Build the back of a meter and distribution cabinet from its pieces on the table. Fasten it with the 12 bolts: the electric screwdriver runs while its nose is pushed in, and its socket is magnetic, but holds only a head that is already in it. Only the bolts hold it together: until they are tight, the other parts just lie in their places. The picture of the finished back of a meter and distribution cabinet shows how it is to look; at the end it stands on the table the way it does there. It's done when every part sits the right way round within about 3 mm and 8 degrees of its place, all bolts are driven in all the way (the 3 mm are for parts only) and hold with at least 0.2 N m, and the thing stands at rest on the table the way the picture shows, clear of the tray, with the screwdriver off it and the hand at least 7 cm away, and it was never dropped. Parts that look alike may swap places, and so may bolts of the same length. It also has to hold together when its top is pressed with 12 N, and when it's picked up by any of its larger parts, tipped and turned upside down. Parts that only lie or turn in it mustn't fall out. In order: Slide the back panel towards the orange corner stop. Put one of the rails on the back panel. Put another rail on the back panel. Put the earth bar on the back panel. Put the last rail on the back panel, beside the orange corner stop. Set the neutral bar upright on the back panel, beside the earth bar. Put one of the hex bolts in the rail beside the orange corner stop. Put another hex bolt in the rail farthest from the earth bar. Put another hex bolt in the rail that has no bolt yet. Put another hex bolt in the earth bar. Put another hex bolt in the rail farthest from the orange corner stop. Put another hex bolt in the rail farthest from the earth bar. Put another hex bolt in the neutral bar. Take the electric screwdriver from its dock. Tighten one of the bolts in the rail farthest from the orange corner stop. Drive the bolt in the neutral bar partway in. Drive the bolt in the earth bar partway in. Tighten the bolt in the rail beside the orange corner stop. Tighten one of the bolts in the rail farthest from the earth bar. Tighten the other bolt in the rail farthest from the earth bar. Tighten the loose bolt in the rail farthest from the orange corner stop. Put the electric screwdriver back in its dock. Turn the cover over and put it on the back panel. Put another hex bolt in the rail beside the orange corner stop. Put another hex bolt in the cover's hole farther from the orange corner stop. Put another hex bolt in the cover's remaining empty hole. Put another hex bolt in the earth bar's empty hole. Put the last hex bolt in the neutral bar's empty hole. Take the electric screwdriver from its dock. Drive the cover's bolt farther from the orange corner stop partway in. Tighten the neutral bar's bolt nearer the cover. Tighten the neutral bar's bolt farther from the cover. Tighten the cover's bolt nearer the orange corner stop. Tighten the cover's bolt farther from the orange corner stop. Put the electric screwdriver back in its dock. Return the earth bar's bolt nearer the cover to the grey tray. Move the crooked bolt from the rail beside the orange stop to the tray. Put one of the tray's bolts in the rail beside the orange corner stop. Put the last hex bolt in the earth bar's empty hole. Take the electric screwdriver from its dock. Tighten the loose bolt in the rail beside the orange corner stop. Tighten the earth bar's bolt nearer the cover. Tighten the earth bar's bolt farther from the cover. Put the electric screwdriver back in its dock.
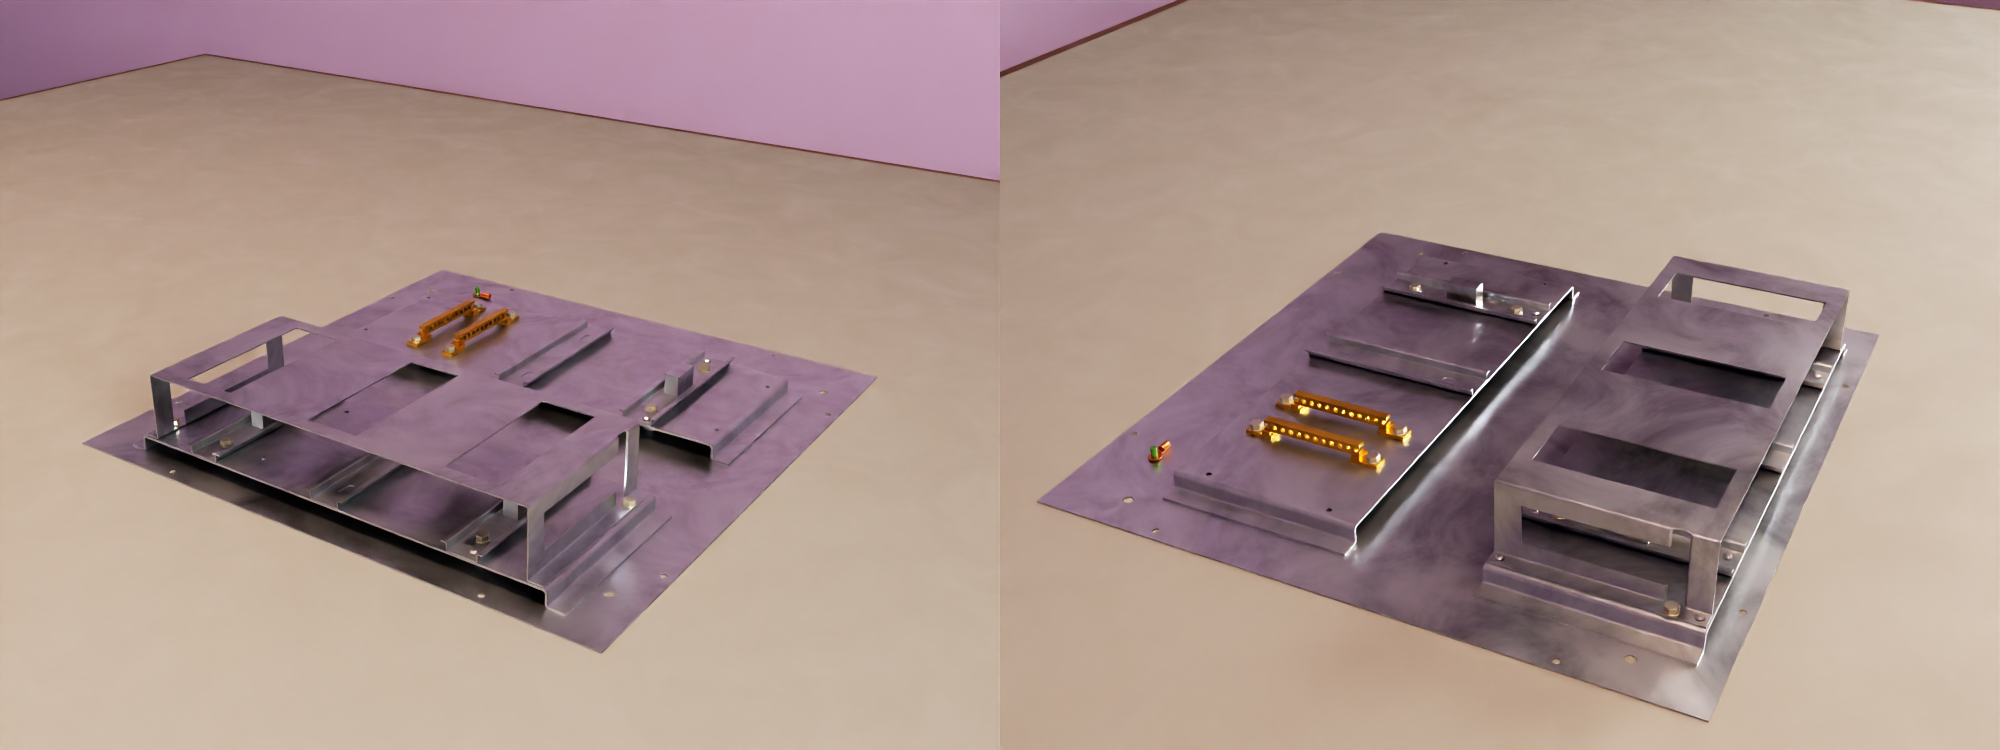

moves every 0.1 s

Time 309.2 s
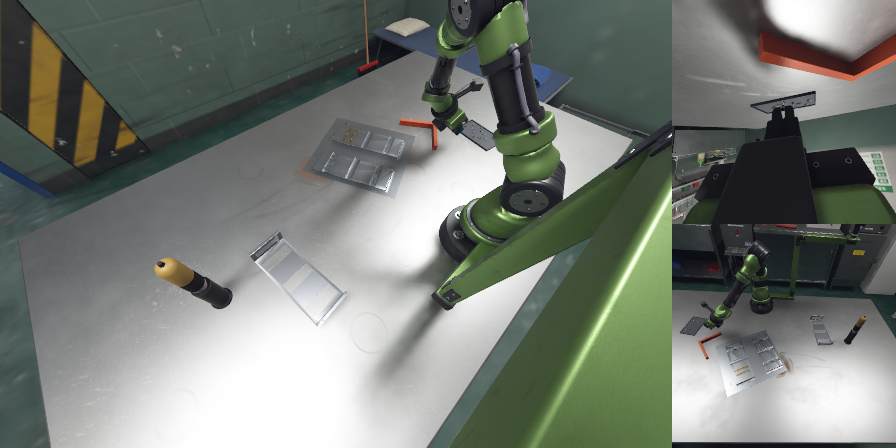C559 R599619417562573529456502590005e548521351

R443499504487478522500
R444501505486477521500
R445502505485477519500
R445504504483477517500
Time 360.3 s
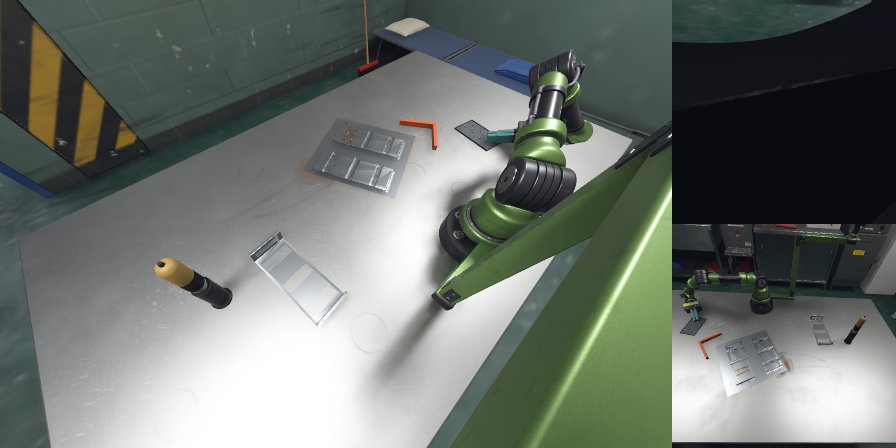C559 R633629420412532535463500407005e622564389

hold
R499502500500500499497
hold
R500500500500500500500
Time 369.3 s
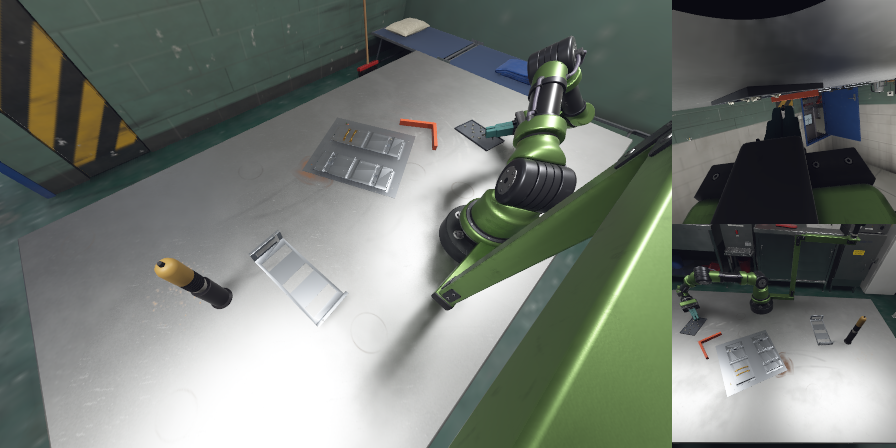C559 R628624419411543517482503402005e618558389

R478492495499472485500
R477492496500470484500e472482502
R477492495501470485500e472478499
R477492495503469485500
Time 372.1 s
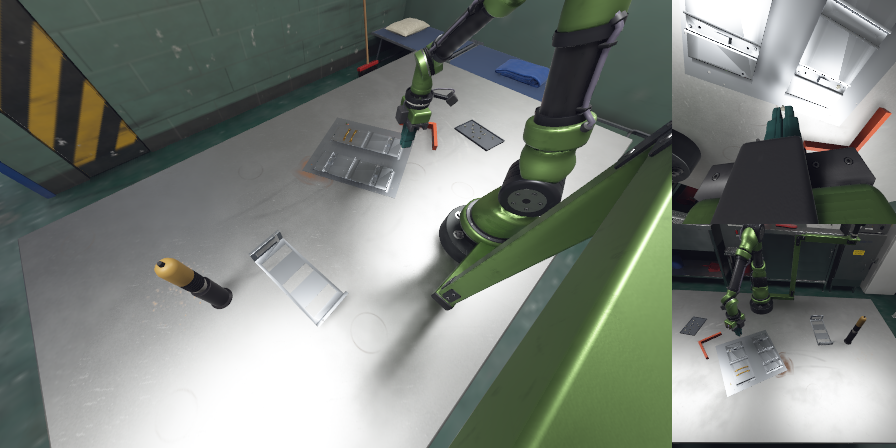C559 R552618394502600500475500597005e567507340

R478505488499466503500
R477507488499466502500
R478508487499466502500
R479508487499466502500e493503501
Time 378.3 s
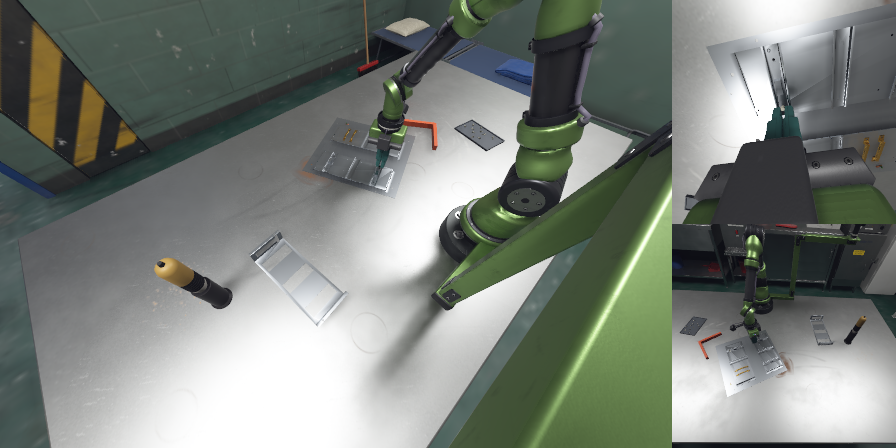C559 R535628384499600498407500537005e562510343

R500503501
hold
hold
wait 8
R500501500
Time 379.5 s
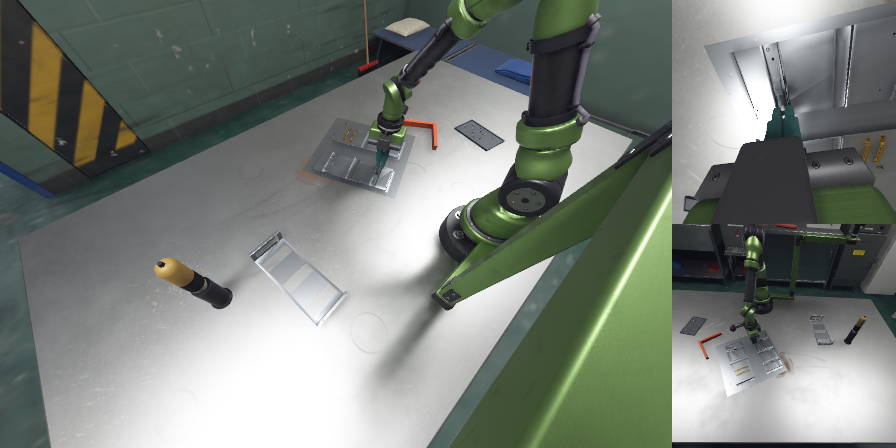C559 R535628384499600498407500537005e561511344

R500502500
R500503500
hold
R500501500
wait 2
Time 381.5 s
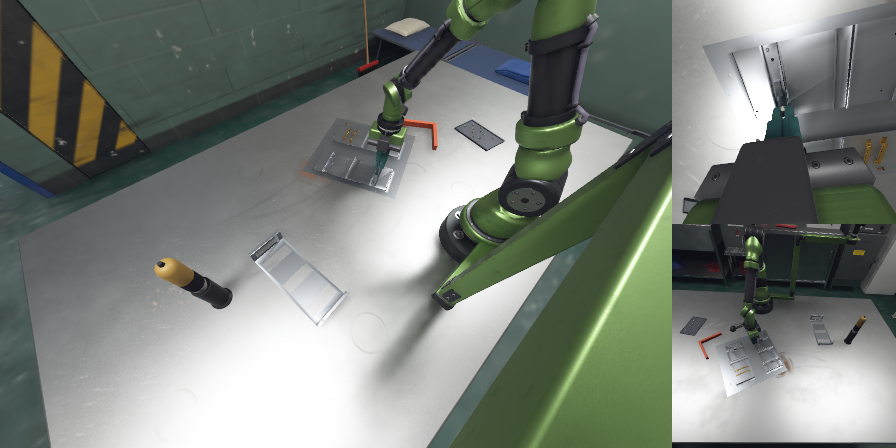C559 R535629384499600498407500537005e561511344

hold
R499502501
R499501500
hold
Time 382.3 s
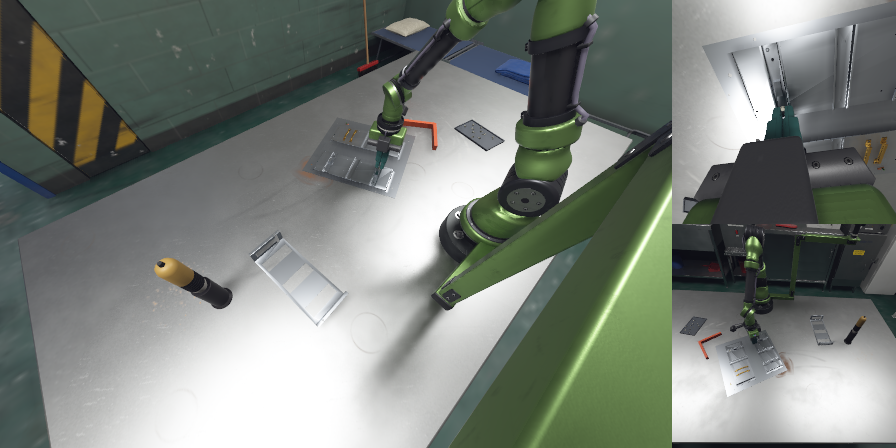C559 R535629384499600498407500537005e561511344

hold
hold
hold
hold
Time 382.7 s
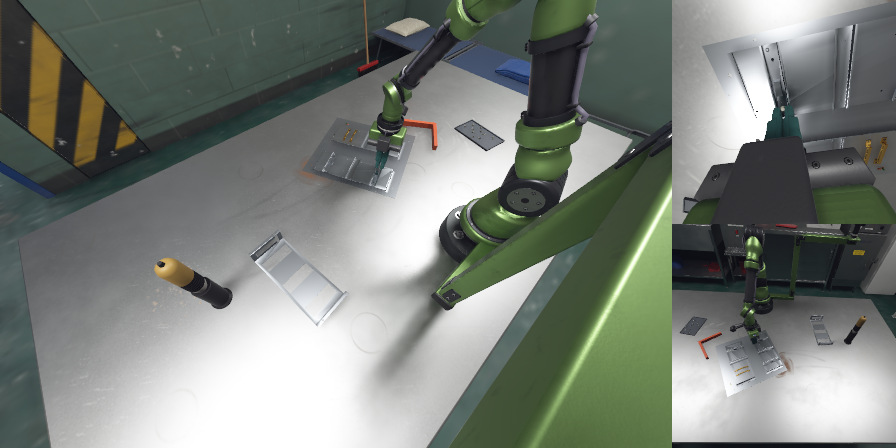C559 R535629384499600498407500537005e561511344

hold
hold
hold
hold
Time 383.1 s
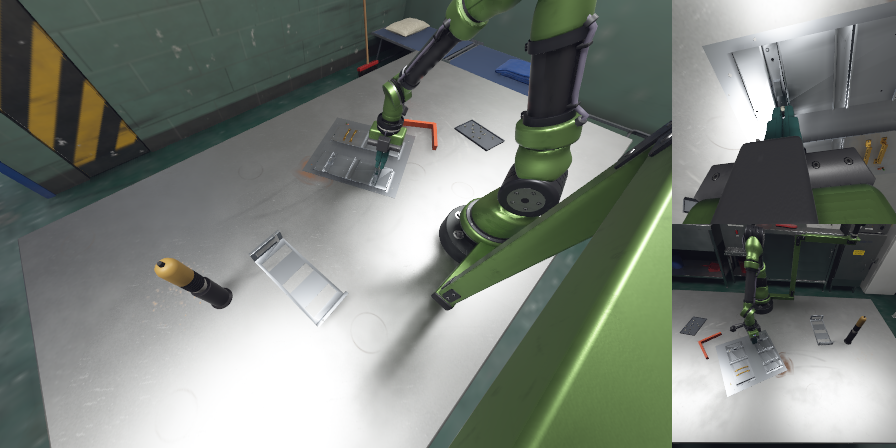C559 R535629384499600498407500537005e561511344

hold
hold
hold
hold
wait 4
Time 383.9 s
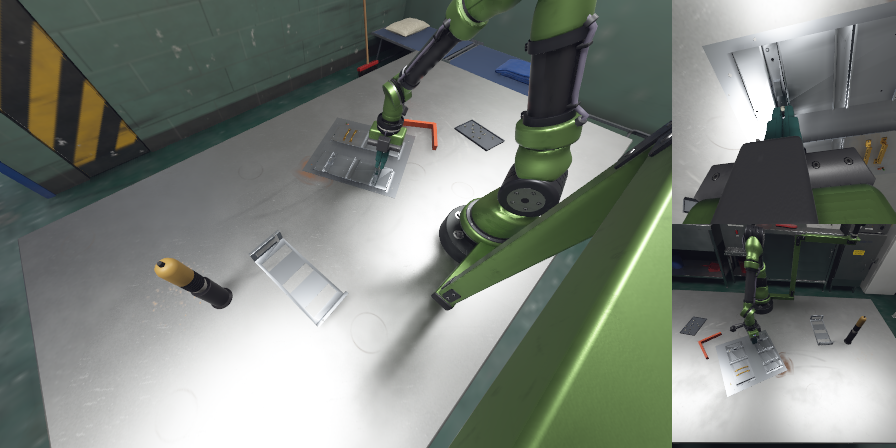C559 R535629384499600498407500537005e561511344

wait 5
R500501500500500500514
R500501500500500500511
hold
hold
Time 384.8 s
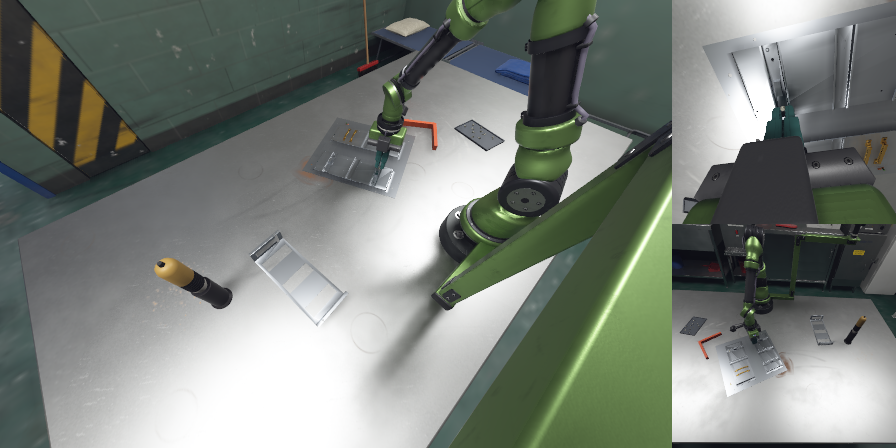C559 R535629384499600498407500537013e561511344

hold
hold
hold
R500499500
R500497501
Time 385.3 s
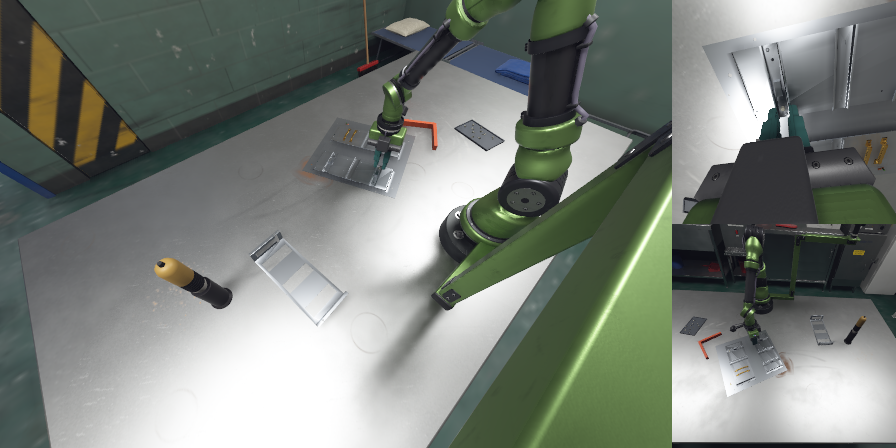C559 R535629384499600498407500537016e561511344

R500496501
R500495500500500500510
R500495500
R501497500
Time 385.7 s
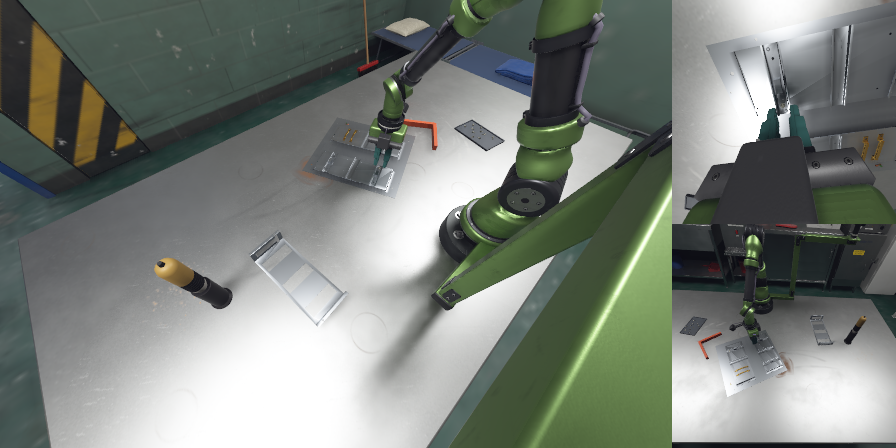C559 R535627385499600498407500537025e562510343

hold
hold
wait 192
R500499500500501500500
R501495501501503500500
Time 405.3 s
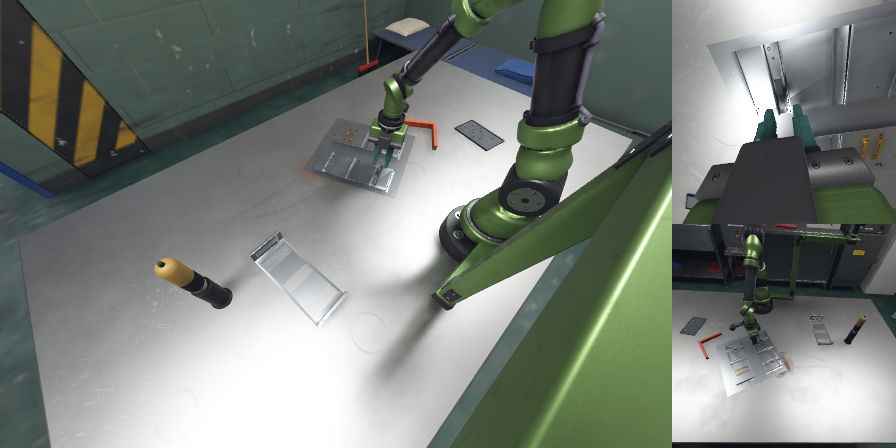C559 R535627385499600498407500538026e562510343

R503492502501506499500
R507492504502513498500
R510492507504521497500
R514492508505528496500
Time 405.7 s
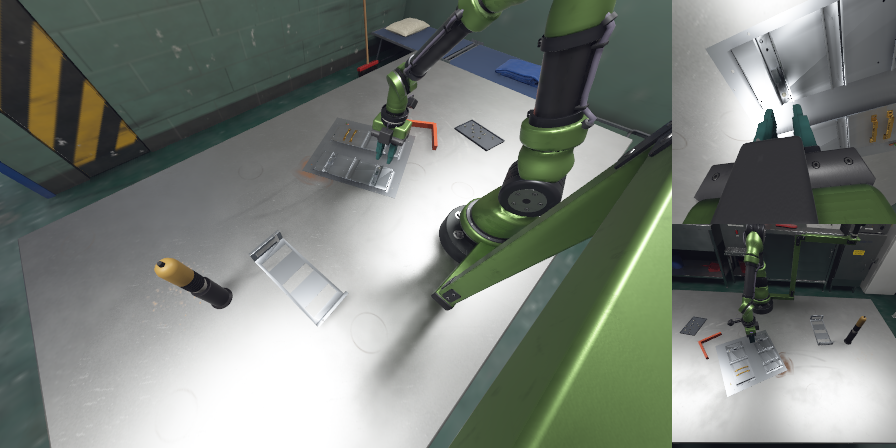C559 R538623386502600502417501556026e564508340

R517492509505533495500
R518493510505534494500
R518494511505535493500
R519495511503535492500e485506498
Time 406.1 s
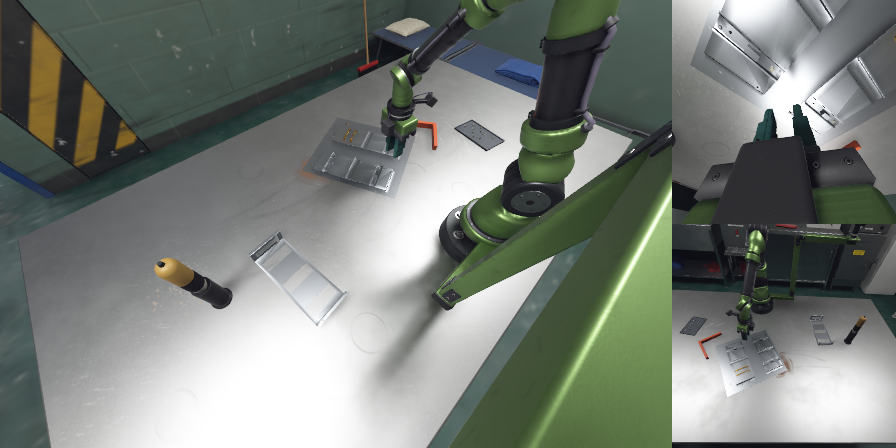C559 R546620391513599506456501590026e562508337

R519496511502535492500
R519496511502535492500
R520496510501535492500
R520496509499535492500
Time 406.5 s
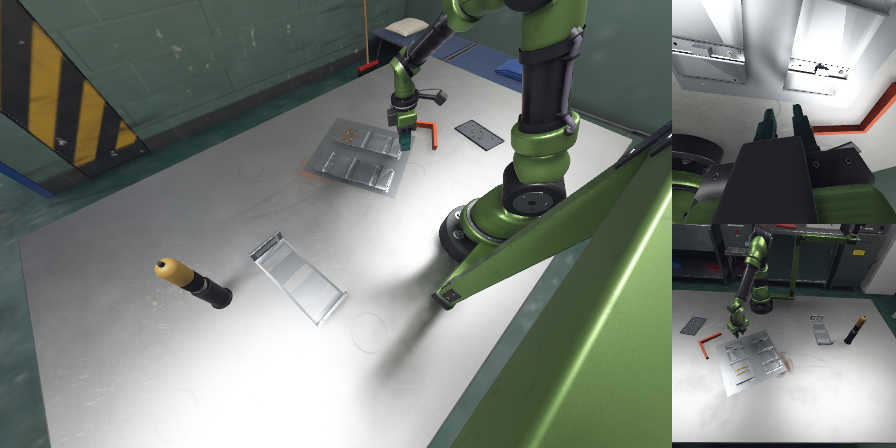C559 R555618395526597497509501600026e555512339

R519497509498534492500
R519497509497534493500
R519497508496535493500e487518522
R519498508495535494500
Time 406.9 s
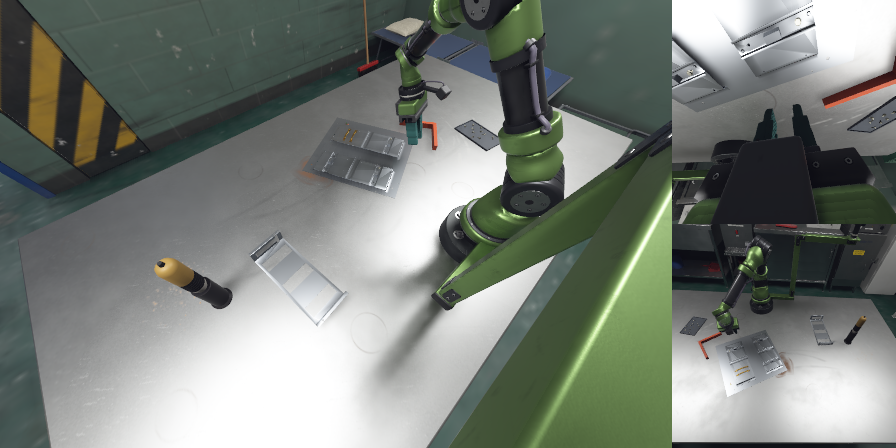C559 R563616399530593477559501581026e549519348

R519499509494534494500
R520500510494534495500
R520500509494534496500
R521499509493534497500
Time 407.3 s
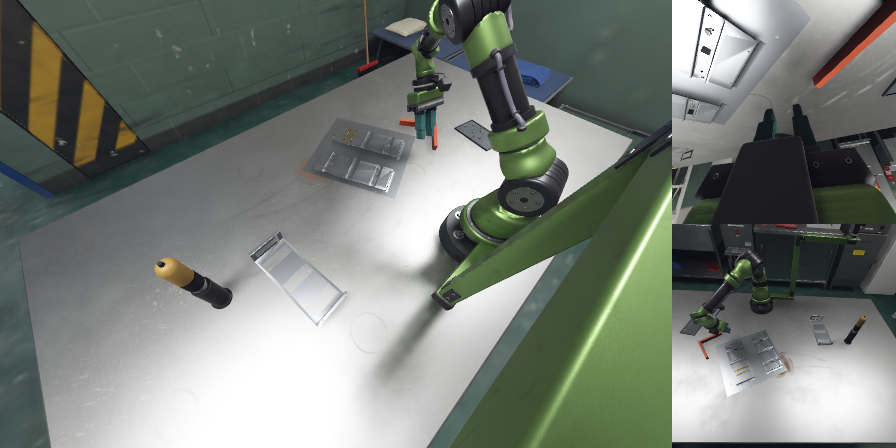C559 R572616403519587455592501539026e550528362

R521499509492535498500e517519533
R521499508492535500500
R521500508493534501500
R520501508493534501500
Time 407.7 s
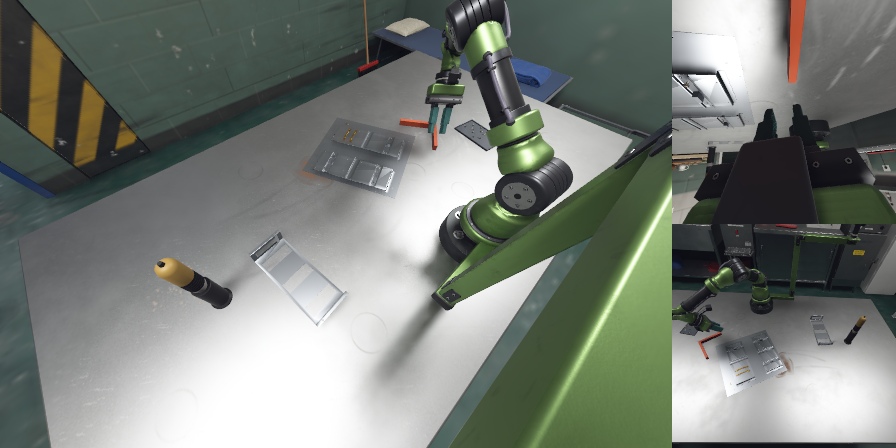C559 R581616407491581442599501486026e559535376

R520501509492535502500e529515523
R520501508493535503500
R520501507494534504500
R520501507494534506500
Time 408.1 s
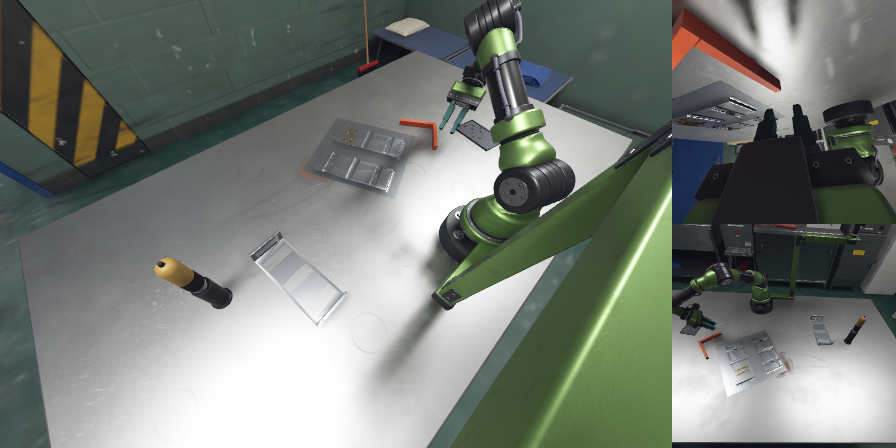C559 R590616411457573447578501437026e573541385

R520502507495535506500
R521503507496535506500e524509508
R521503507497534507500
R521502508498534508500
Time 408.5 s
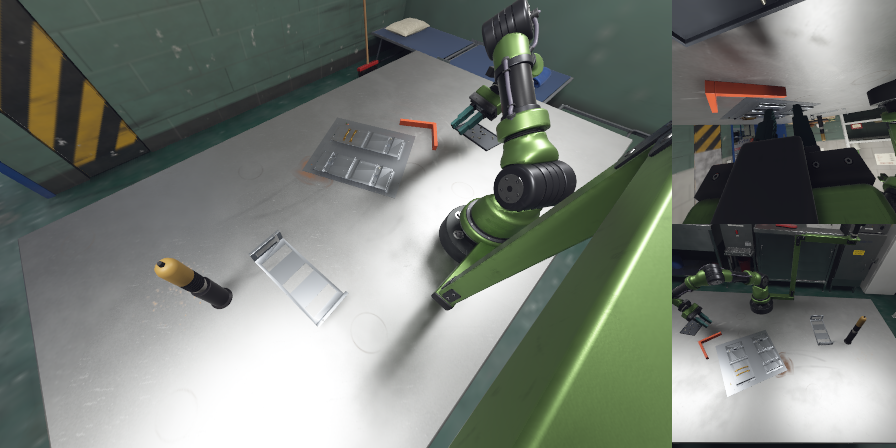C559 R599617414428564474534501406026e585544389

R522502507498535508500e522503502
R522503507499535508500
R521503507501534507500e515501500
R521504507502534507500
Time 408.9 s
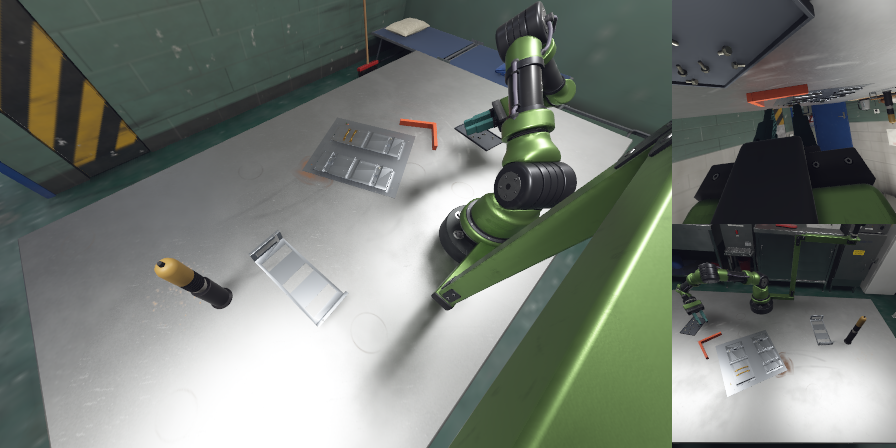C559 R609618418417554516481501402026e594546390

R521505506503535507500
R522506506503535507500e506504501
R522506506504535506500
R521507506506534506500e499507503
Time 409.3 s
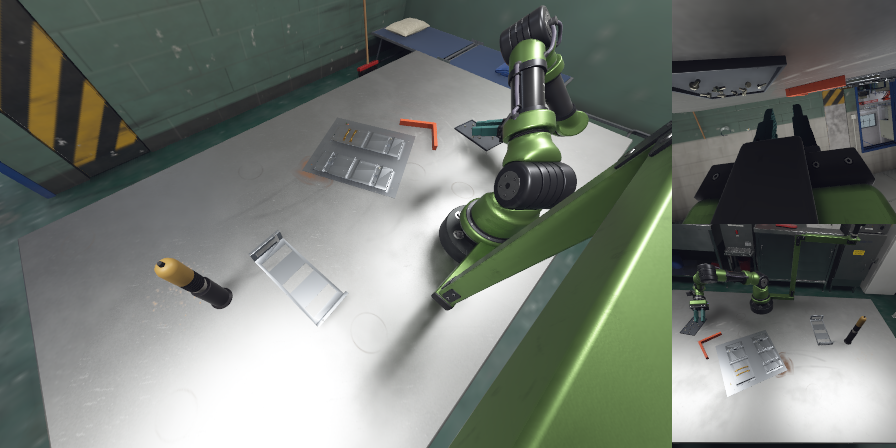C559 R619621420433544561433501426026e596548391

R521508506506533505500e496510504
R519508505505529504500
R515508503504523503500
R510509502503515501500
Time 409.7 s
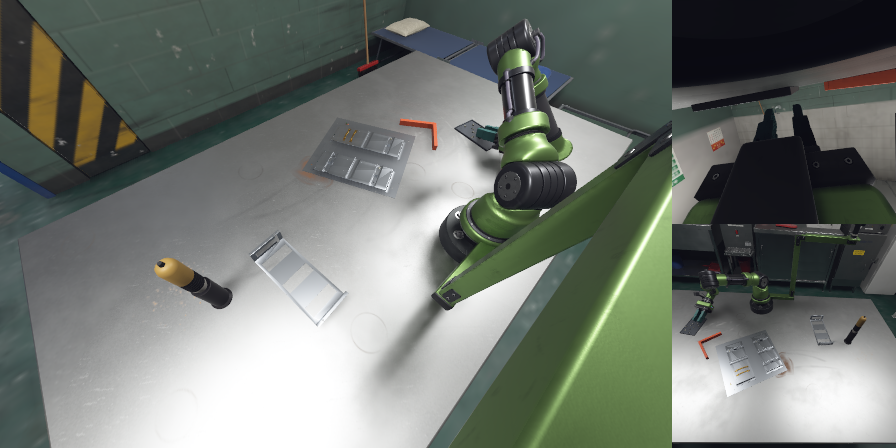C559 R627624422464534587408500461026e593554393

R505509501502507500500
hold
R500501500500501500500
hold
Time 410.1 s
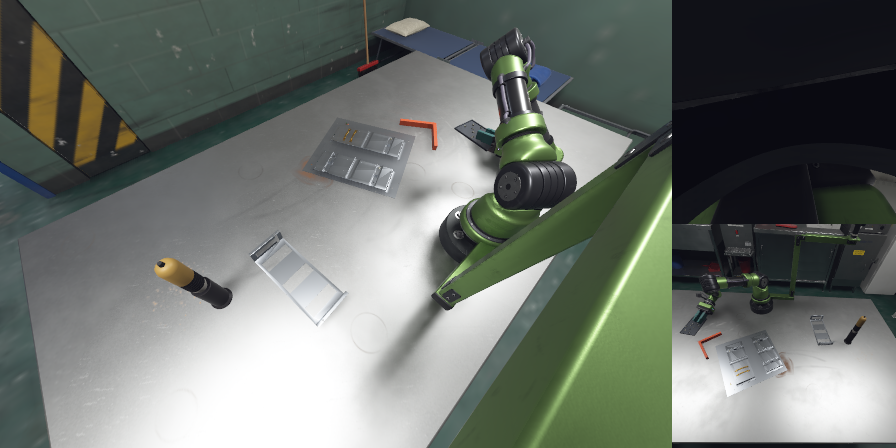C559 R628627422470533590405500468026e592557394

hold
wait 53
R500501500500500500492
R501504500
R501505500
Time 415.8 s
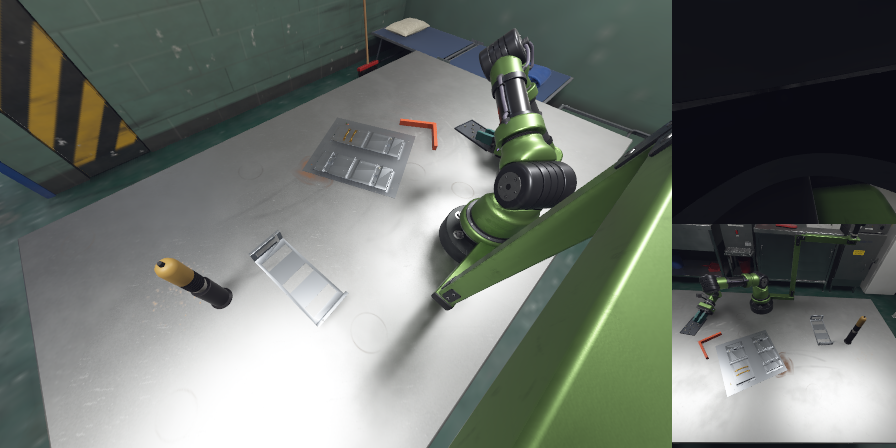C559 R628627422470533589405500468026e592557394

R500505500
R500504499
hold
hold
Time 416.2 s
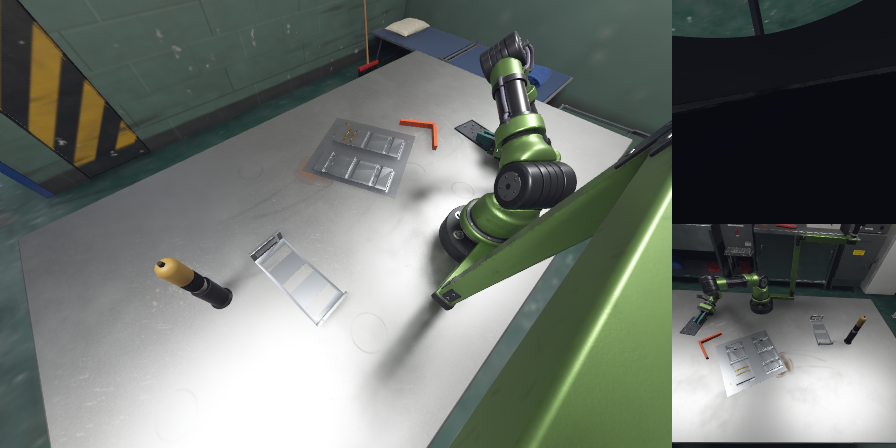C559 R629629422470532590405500468018e593558394

hold
R500501500499500500493
hold
R499501500500500500500
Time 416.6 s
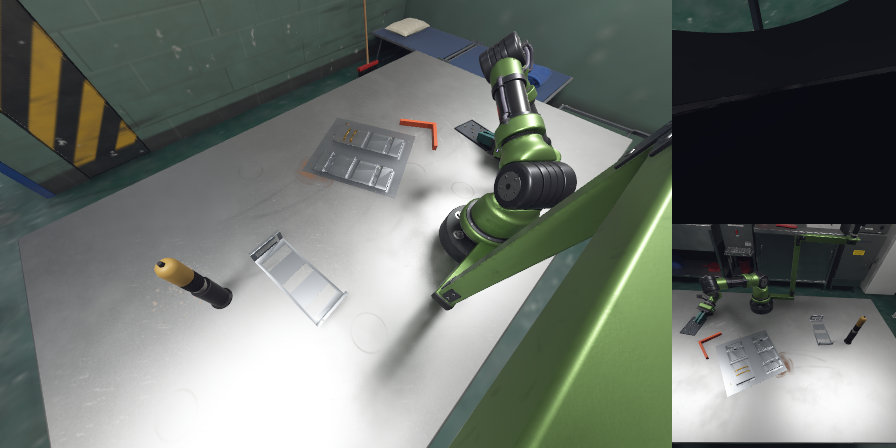C559 R629629422470533590405500468011e593558394

hold
hold
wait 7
R500501499499500500497
hold
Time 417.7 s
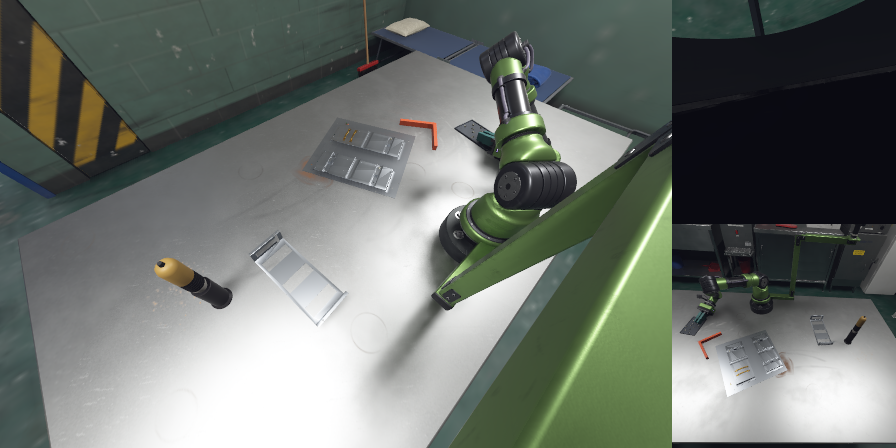C559 R629629422470533590405500468011e593558394

hold
R499501500500500500497
hold
hold
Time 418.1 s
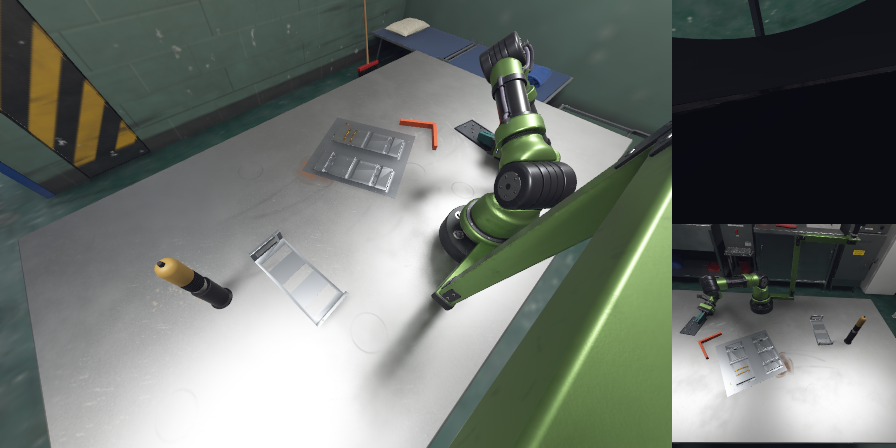C559 R629629422470532590405500468005e593558394

R500501500499500500508
hold
hold
hold
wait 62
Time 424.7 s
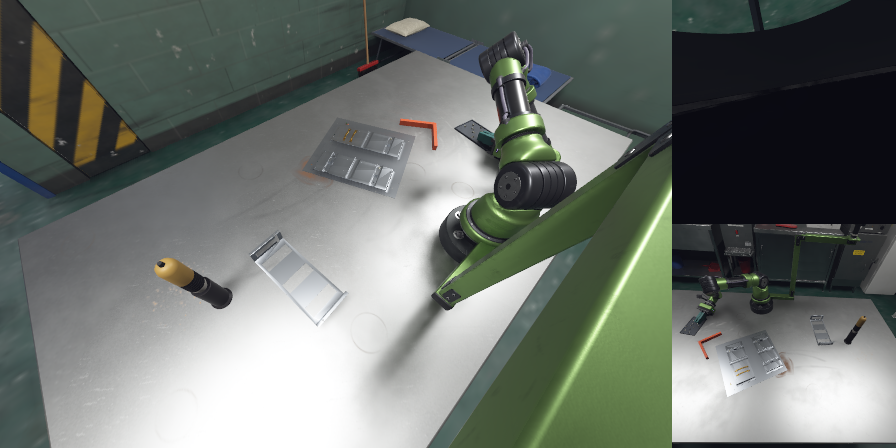C559 R629629422470533590405500469006e592558394

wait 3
R499500499500499500492
R498496499
R496491500499496500500
R490489500498488498500
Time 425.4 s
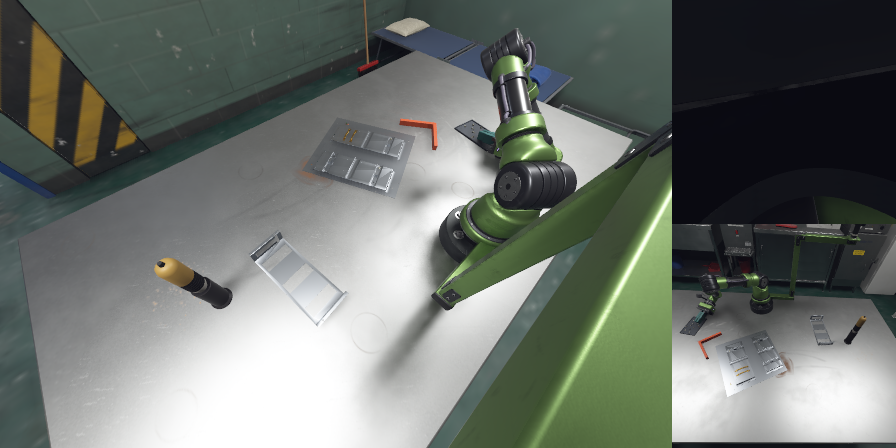C559 R628627422468533589406500466005e592556394

R484489498496480497500
R477490496495473497500
R474491496494468496500
R473492495494465494500e501485493
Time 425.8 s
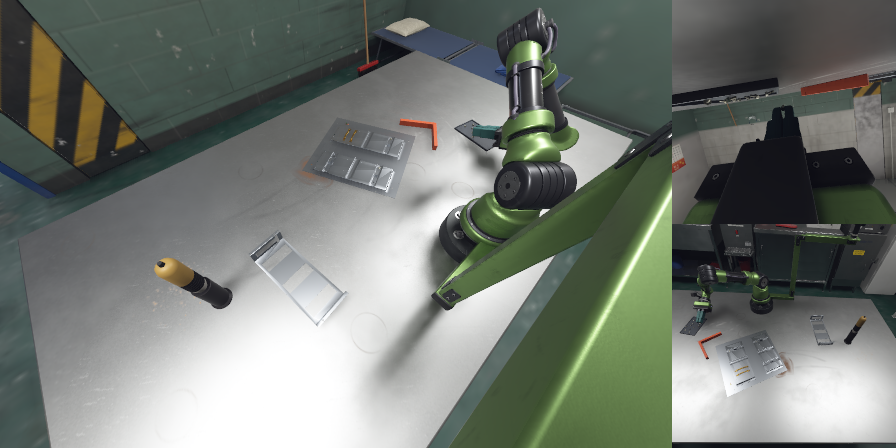C559 R618622421439541567426501432005e595547390

R472493493495464494500
R471494493496465494500
R471495494497465493500
R471495495498465492500e486493497
